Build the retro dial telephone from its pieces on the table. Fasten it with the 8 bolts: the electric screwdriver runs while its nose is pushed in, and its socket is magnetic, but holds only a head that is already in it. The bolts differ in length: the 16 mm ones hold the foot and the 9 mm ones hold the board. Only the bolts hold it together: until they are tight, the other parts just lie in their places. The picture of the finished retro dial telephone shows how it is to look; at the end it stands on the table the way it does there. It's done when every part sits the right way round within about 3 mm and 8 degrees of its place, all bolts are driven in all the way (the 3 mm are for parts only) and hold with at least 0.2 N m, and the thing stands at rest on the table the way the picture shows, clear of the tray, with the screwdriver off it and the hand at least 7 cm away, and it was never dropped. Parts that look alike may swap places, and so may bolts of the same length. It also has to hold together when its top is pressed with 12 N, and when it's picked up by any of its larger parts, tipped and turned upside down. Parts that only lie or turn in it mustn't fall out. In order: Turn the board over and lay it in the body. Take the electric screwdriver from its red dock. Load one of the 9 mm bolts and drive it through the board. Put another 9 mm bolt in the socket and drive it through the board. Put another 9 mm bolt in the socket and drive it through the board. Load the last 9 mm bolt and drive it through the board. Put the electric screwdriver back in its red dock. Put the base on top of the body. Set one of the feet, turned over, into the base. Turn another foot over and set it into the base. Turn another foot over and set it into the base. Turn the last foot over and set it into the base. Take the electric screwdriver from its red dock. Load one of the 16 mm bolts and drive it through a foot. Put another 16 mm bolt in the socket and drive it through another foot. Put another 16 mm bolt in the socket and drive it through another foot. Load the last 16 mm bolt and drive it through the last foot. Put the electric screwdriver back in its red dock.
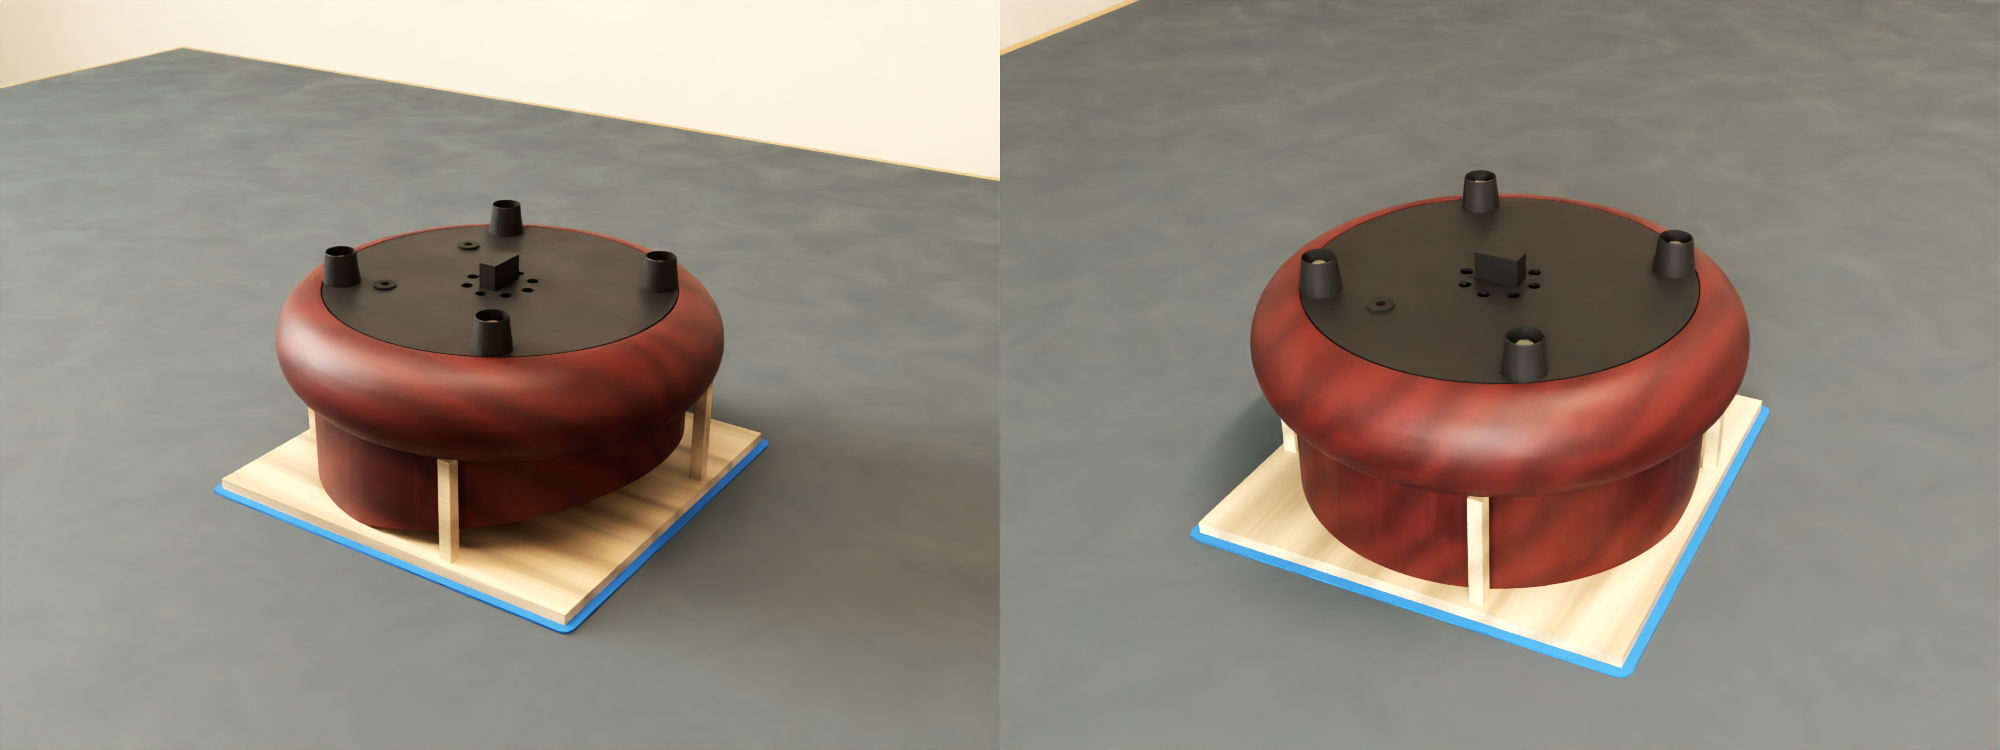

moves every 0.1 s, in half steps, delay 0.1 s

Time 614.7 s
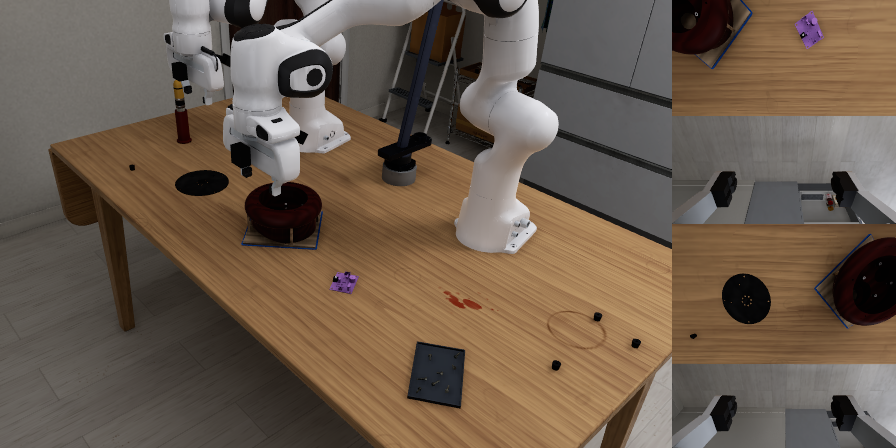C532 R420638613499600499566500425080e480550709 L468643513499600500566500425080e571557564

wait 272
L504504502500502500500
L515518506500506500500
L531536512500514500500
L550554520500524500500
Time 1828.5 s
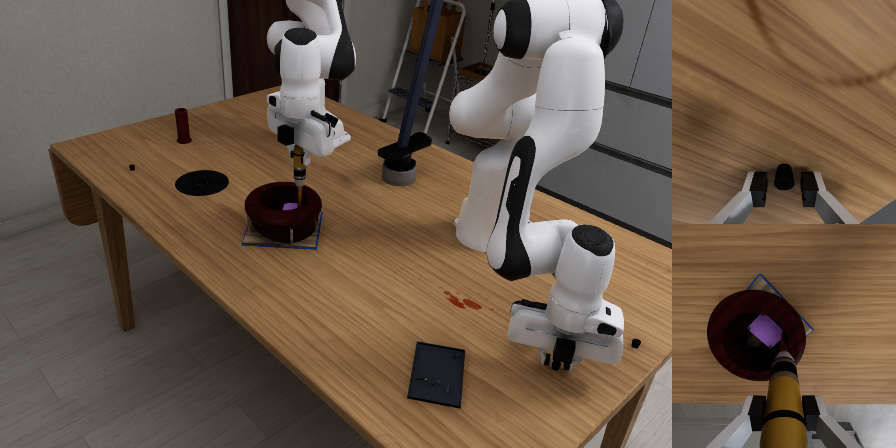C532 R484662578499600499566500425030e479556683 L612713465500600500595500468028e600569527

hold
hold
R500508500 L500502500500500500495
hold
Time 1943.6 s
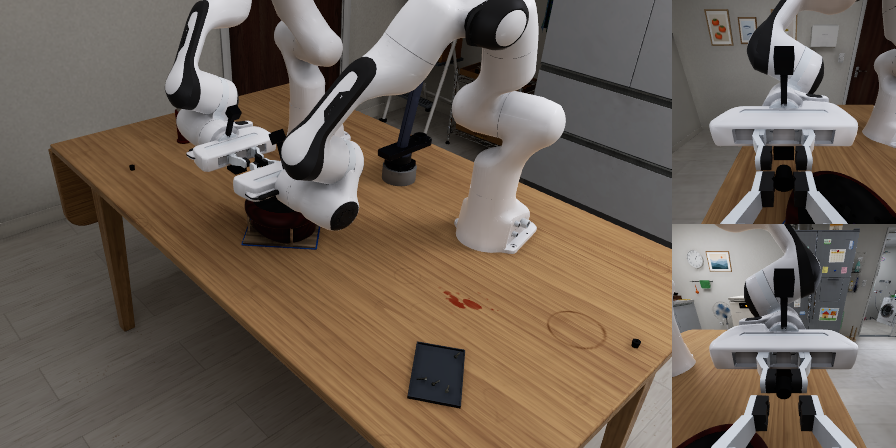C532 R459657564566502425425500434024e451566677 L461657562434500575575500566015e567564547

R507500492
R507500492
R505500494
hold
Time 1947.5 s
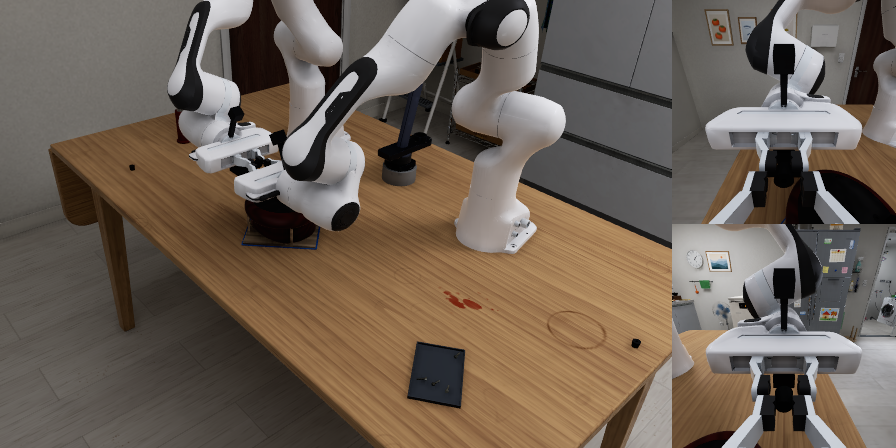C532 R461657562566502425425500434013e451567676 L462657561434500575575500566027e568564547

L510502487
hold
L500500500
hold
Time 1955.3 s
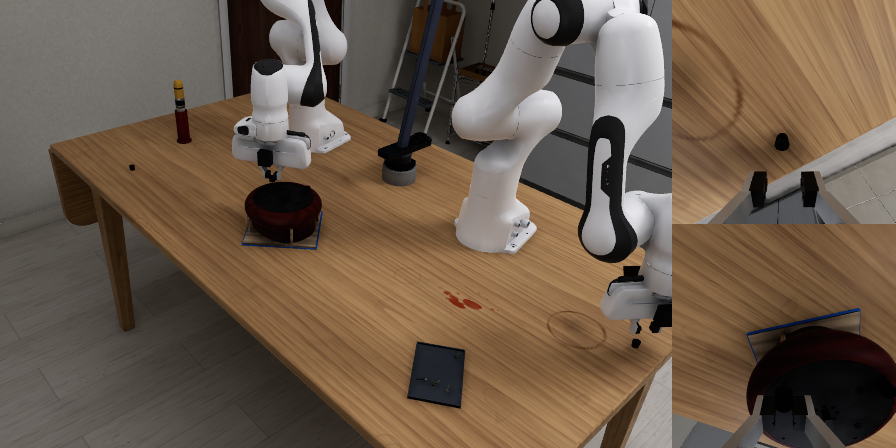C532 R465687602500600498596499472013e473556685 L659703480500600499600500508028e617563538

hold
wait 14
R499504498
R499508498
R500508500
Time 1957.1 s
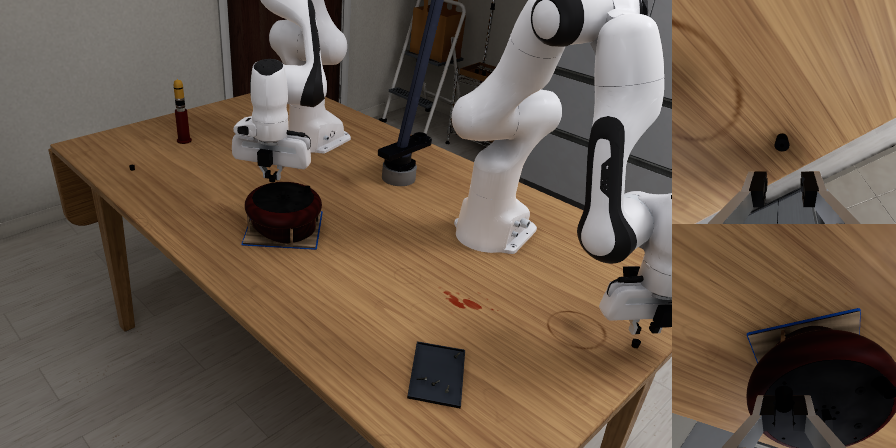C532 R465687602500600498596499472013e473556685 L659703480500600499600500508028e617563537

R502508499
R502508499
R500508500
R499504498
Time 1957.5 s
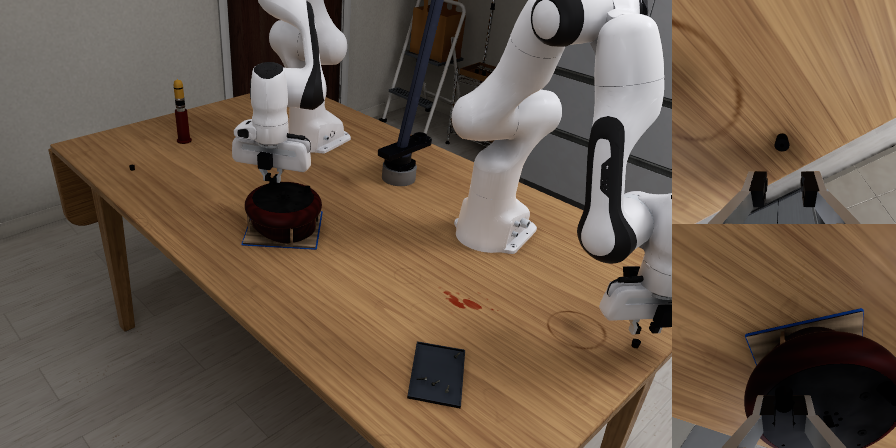C532 R465689601500600499596499472013e472557683 L659703480500600499600500508028e617563537

hold
hold
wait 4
R500502500
R500504500
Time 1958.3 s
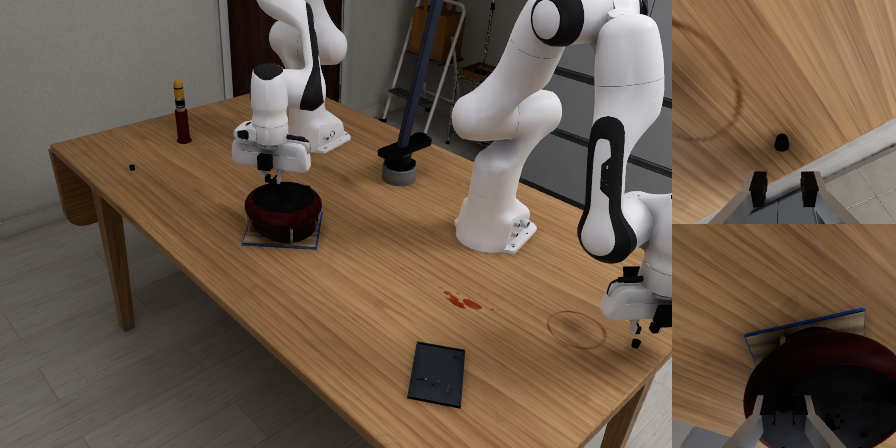C532 R465689601500600498596499472013e471557683 L659703480500600499600500508028e617563537

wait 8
R500504500
hold
R500506500
hold
hold
hold
hold
hold
hold
hold
R500506500500500500514
R500506500500500500511
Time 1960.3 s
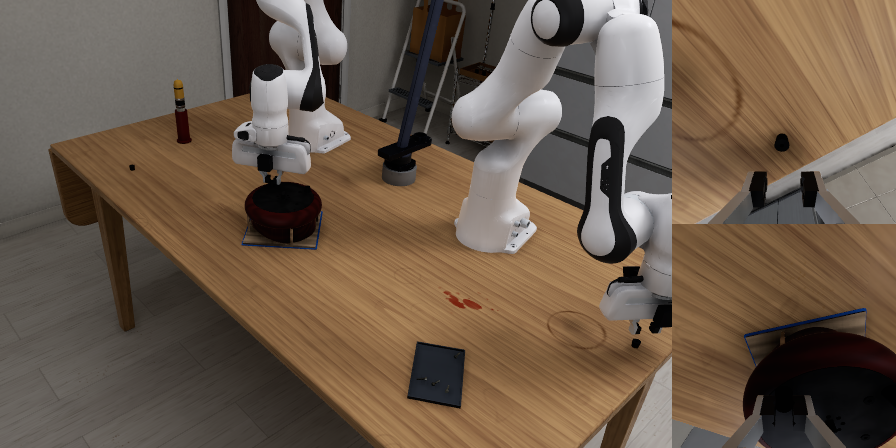C532 R465690601500600498596499472013e471557683 L659703480500600499600500508028e617563537

hold
hold
hold
hold
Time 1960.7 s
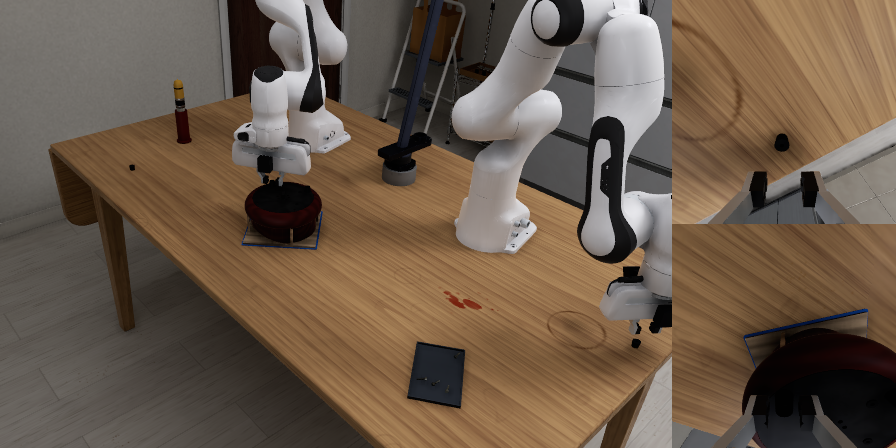C532 R465691601500600498596499472024e471557682 L659703480500600499600500508028e617563537

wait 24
L498512504
L496528508
L494534509
L496528505
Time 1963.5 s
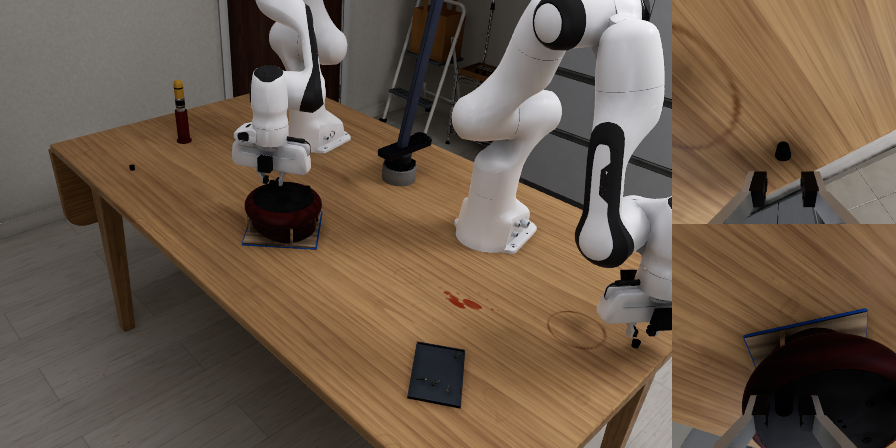C532 R465691601500600498596499472024e471557682 L658707481500600500600500508028e617564536

L498522501
L501520502
L500514500
L499510498
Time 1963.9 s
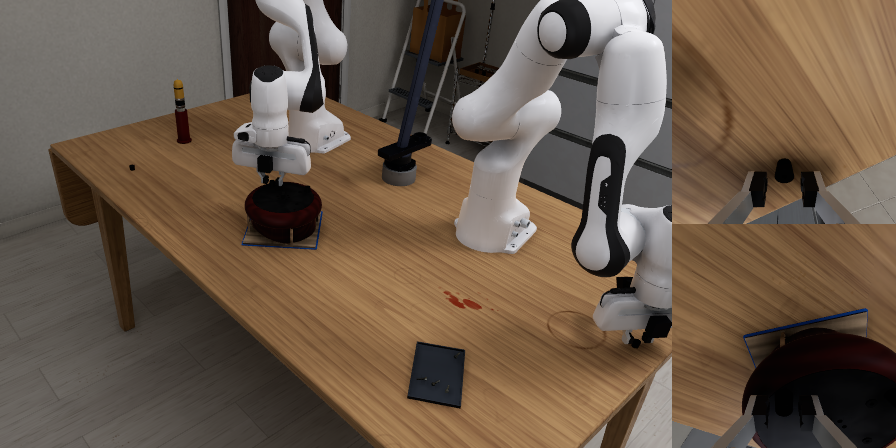C532 R465691601500600498596499472024e471557682 L658712482500600500600500508028e619567532

L500506500
hold
L500500500
hold
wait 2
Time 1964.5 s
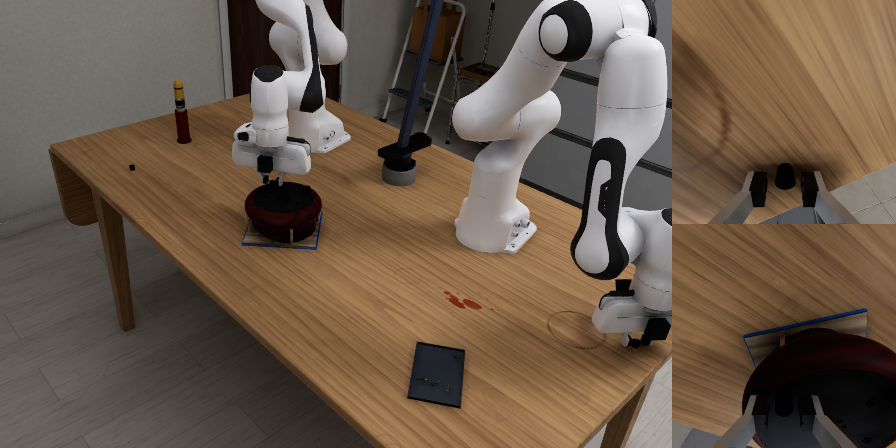C532 R465691601500600498596499472024e471557682 L658713482500600499600500508028e620568531

L500500500500500500495
hold
hold
L500500500500500500495
hold
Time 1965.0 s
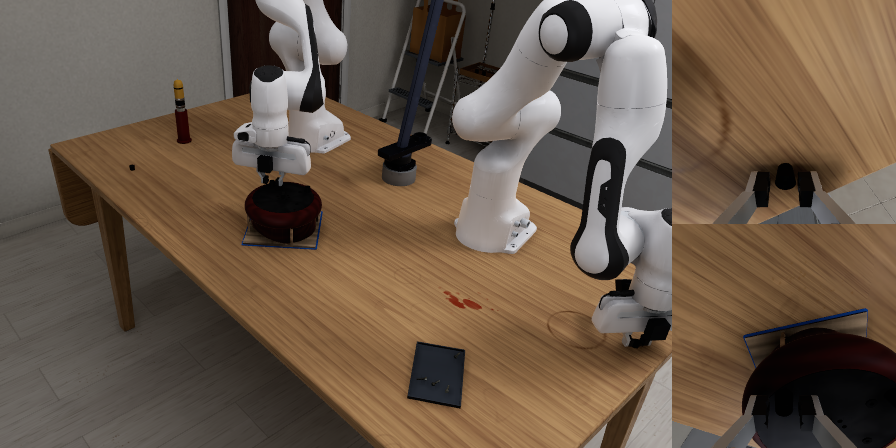C532 R465691601500600498596499472024e471557682 L658713482500600499600500508018e620568531

L500500500500500500495
hold
L500502500500500500495
hold
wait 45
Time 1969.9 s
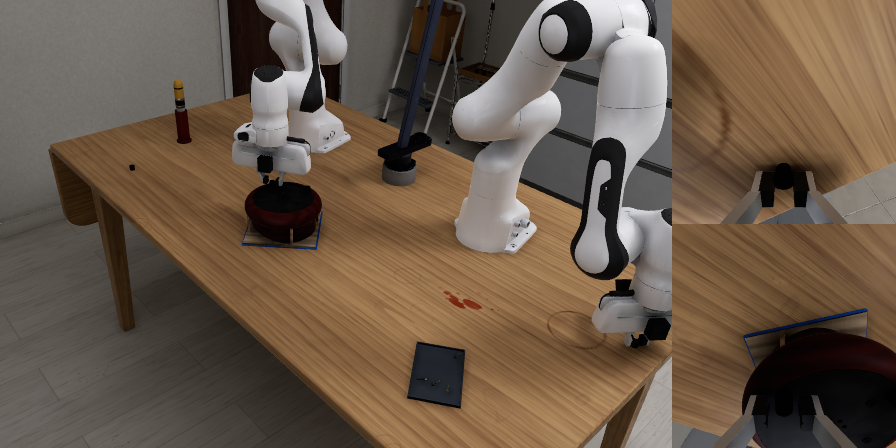C532 R465691601500600498596499472024e471557682 L658713482500600499600500508015e620568531

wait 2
R500490500 L497492500
R500474500 L494476499
R498460497496508495500 L480464490
R496456491490520490500 L453464478501500502500
R492458486484536479500 L428468471505498504500
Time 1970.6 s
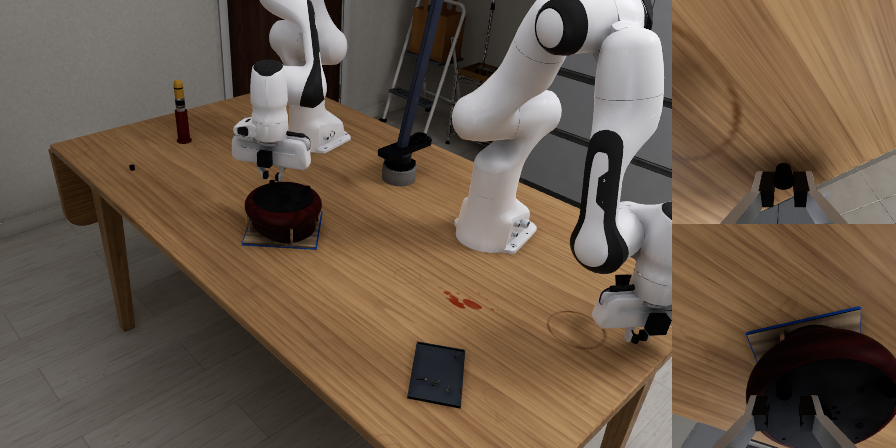C532 R465686601501600497595498470024e473556686 L656708481500600499600500509015e618566534

R491462482479550468500 L417468472510496507500
R490466480477560462500 L410468477514494512500
R490468480479560458500 L407468482516492515500
R486468478481560452500 L403468487519492516500
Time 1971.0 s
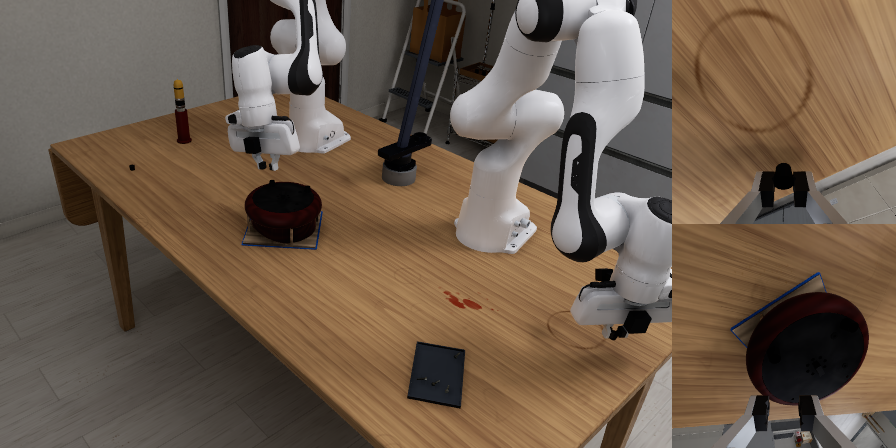C532 R463678598518596480577474442024e476553691 L640702476495600505599504512015e610562538

R484468475485560446500 L400468493519492516500
R482468473488558441500 L396468498520490517500
R481468472492554436500 L392468503522490516500
R480470470494552432500 L391468504522492516500
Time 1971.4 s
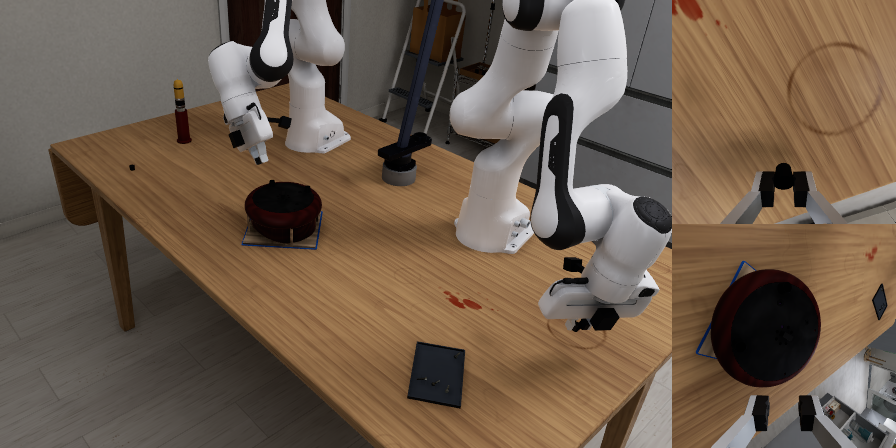C532 R460671593538582457531445423024e475553693 L619695474484597518597512520015e605559542

R482472469496548428500 L390470510522492516500
R482474466498542424500 L391472514522492516500
R484476465501536422500 L390472517524490515500
R486476461502530419500 L393472520524490515500
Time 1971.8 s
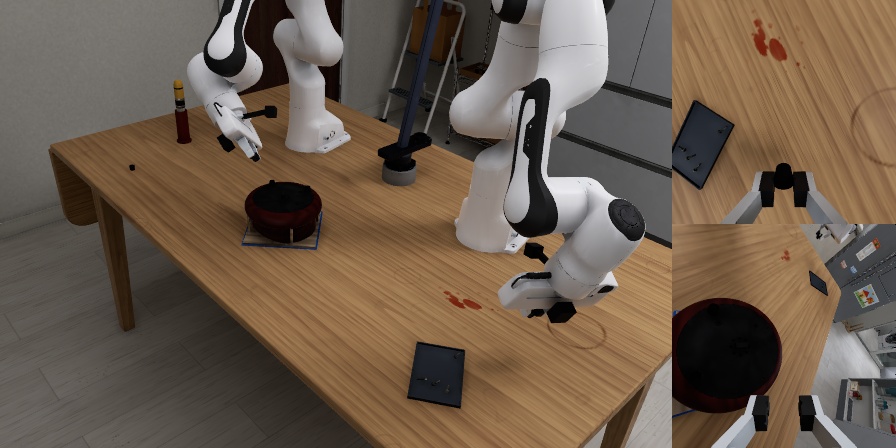C532 R456666586554556437473441424024e468555691 L596689476473591531594518529015e601558544

R488476461505524416500 L394472522522492516500
R491478462507518415500 L394472525522492516500
R497478460507512420500 L393474527525492516500
R502482459504506429500 L394476529526492515500
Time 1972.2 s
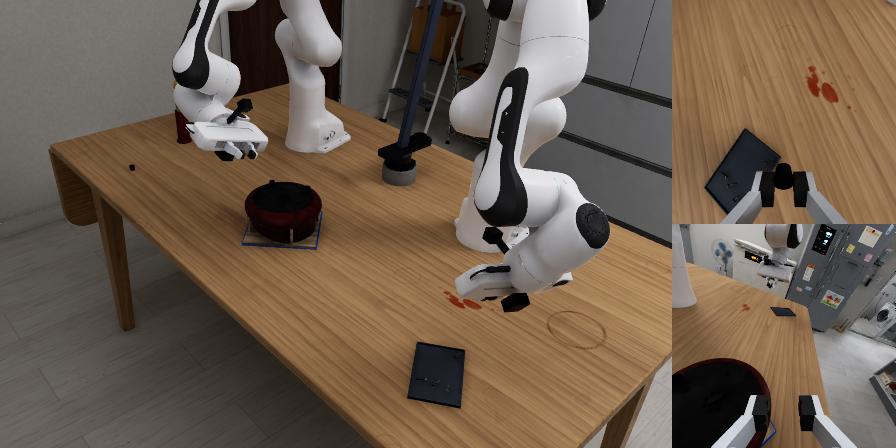C532 R454660578564522427432473432024e457560685 L573683481462582543590521538015e597557545

R510486460502502456500 L397476532525492514500
R515492466500500480500 L396476535524492515500
R520494473 L398476537524492515500
R519502478 L400478540525494514500
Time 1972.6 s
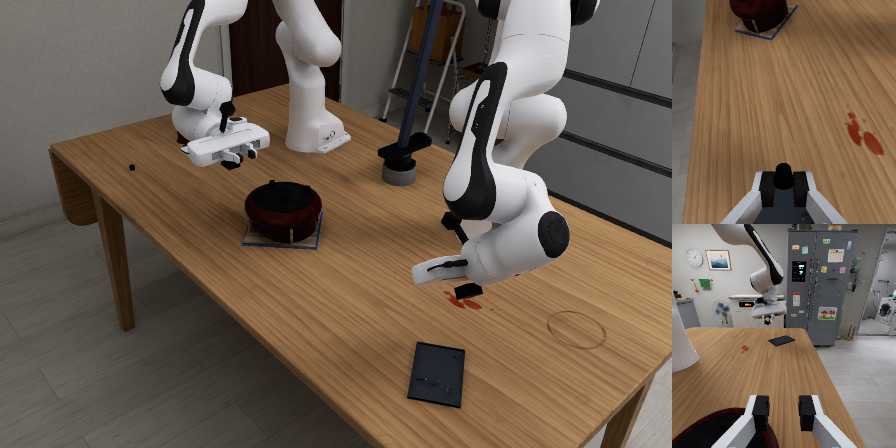C532 R455657570566502425425499434024e450565680 L552678488453570554586521547015e593558544

R520500480 L400476543524494512500
R517500482 L398476544524494512500
L400478547525494514500
L403480550527494512500
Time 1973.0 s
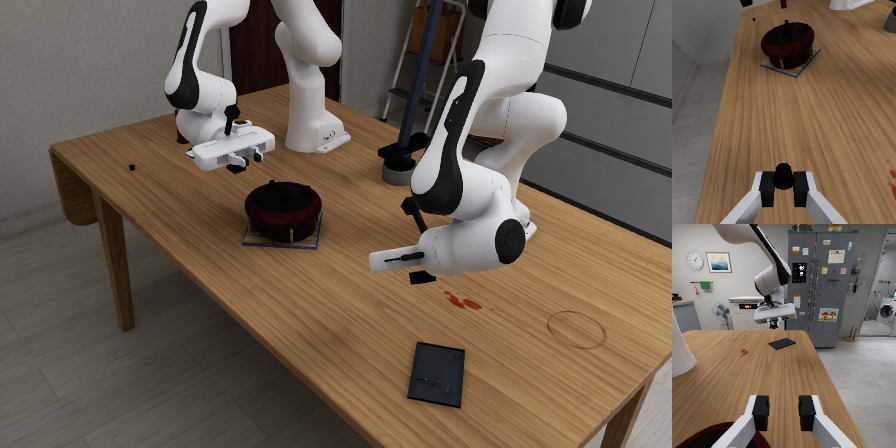C532 R459657565566501425425500434024e450566678 L531673498445555563582519554015e589559544

R500500500 L404480552527494512500
L404478555526494511500
L406480555526494511500e483510488
L409480558526496511500
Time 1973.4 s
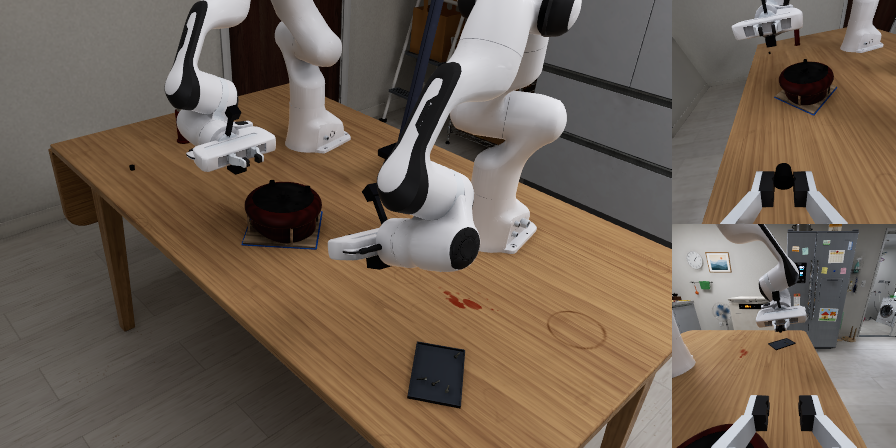C532 R459657565566501425425500434024e450567678 L511669509440539570578514560015e584561542

L413480560527496512500
L413480567527496512500
L417480569526496511500
L419480573526496511500
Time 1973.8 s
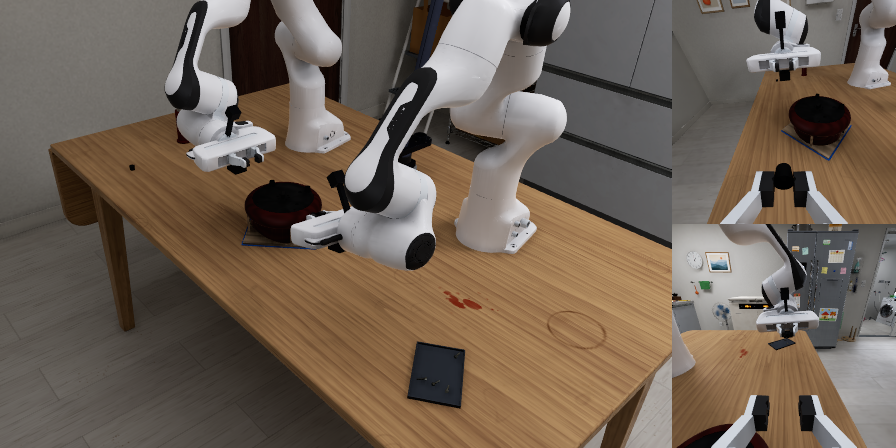C532 R459657565566501425425500434024e450567678 L492665522436521574576508564015e580563540

L425480576522498509500
L430482580518498507500
L434484582514498505500
L439486586510498503500
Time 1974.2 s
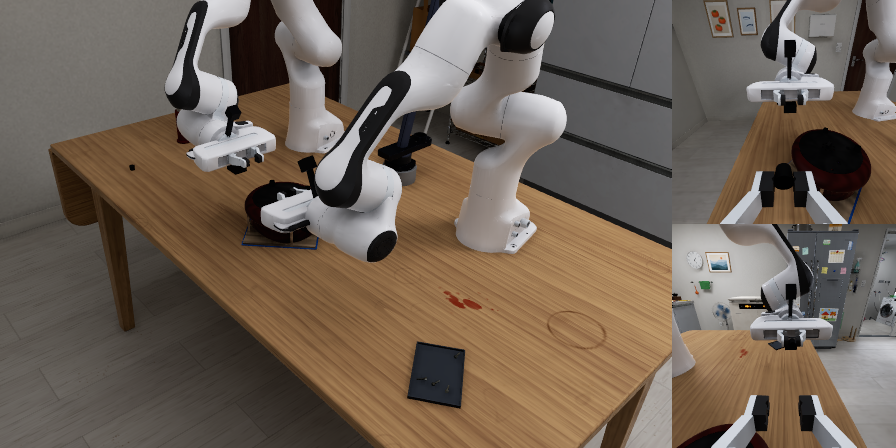C532 R459657565566501425425500434024e450567678 L478661536435506576576502565015e574565540

L448488584504498502500
L458490574
L470494553
L479496536
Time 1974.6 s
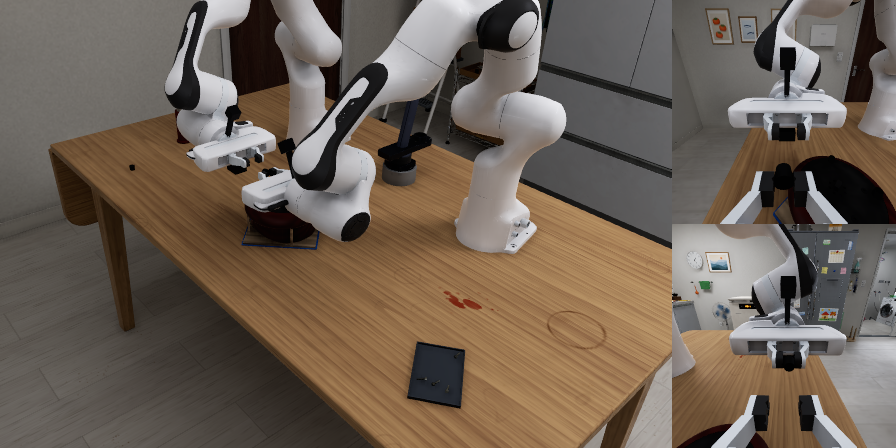C532 R459657565566501425425500434024e450567678 L465658555434501575575500566015e570565544

L482498523
L483498520
L488500511
hold
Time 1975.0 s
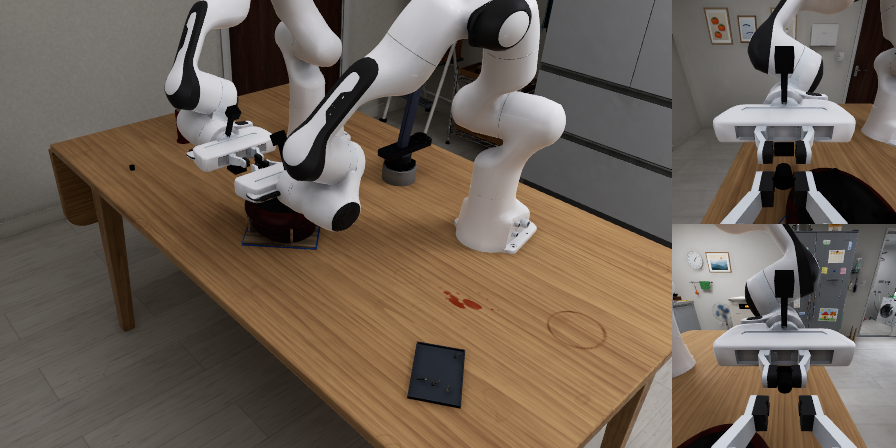C532 R459657565566501425425500434024e450567678 L461657562434501575575500566015e568565546

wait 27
R502500499
R504500495
R506500491
R507500490
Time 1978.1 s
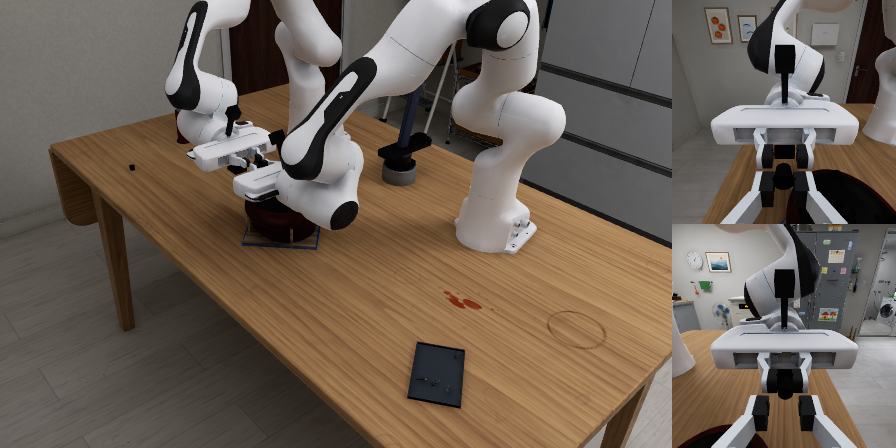C532 R459657564566501425425500434024e450567677 L461657562434501575575500566015e568565546

R507500492
R507500492
R504500492
hold
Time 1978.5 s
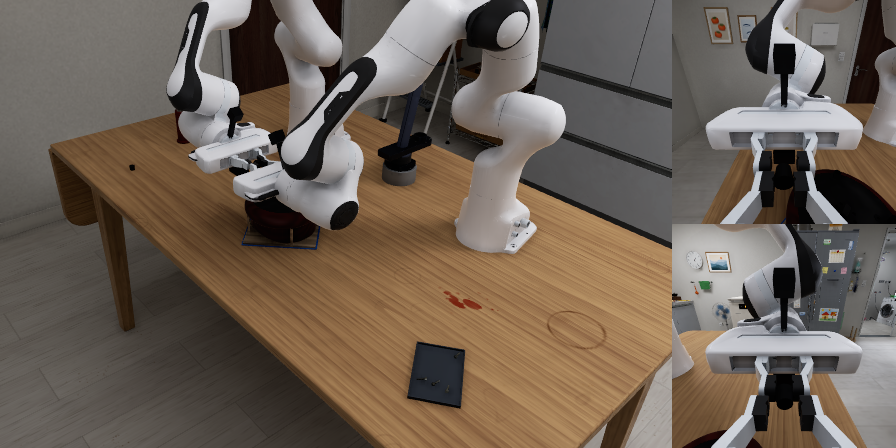C532 R461657563566501425425500434024e450567676 L461657562434501575575500566015e568565546

hold
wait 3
R500500500500500500495
hold
hold
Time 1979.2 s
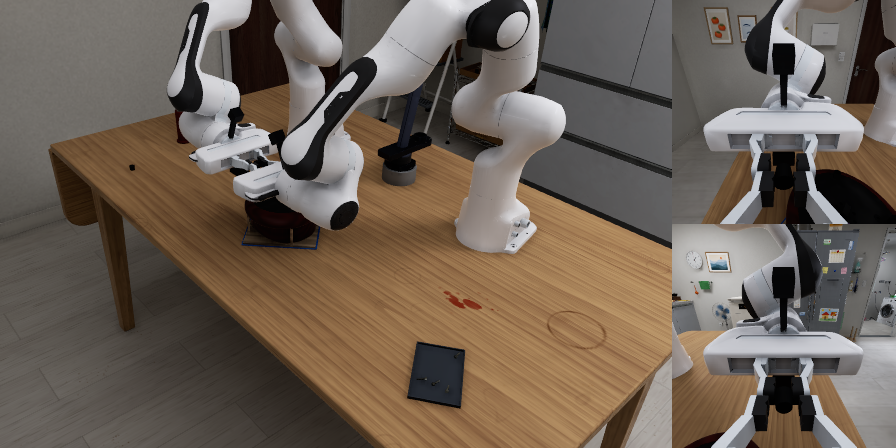C532 R461657562566501425425500434021e450567676 L461657562434501575575500566015e568565546

R500498500500500500495
hold
R500500500500500500495
hold
